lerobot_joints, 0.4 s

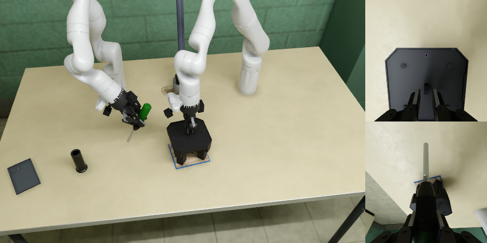R joints -18 16 -12 116 139 -54 114, 431 -208 230, 10 57 -82, -98 18 0, 30. L joints 56 36 21 85 -14 62 49, 438 -24 170, 0 0 -100, -99 -16 0, 20. Camera 1292 -143 1121, -68 7 -73, 12 99 -1
{"right_j1.pos": -18.3, "right_j2.pos": 15.5, "right_j3.pos": -11.5, "right_j4.pos": 116.5, "right_j5.pos": 139.2, "right_j6.pos": -53.9, "right_j7.pos": 113.5, "right_grip.pos": 35, "left_j1.pos": 56.0, "left_j2.pos": 35.7, "left_j3.pos": 21.5, "left_j4.pos": 84.5, "left_j5.pos": -13.8, "left_j6.pos": 62.1, "left_j7.pos": 49.0, "left_grip.pos": 24}

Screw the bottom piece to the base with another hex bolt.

{"right_j1.pos": -18.3, "right_j2.pos": 15.4, "right_j3.pos": -11.5, "right_j4.pos": 116.4, "right_j5.pos": 139.3, "right_j6.pos": -54.1, "right_j7.pos": 113.4, "right_grip.pos": 0, "left_j1.pos": 57.1, "left_j2.pos": 33.0, "left_j3.pos": 23.6, "left_j4.pos": 79.6, "left_j5.pos": -13.1, "left_j6.pos": 70.0, "left_j7.pos": 48.3, "left_grip.pos": 24}
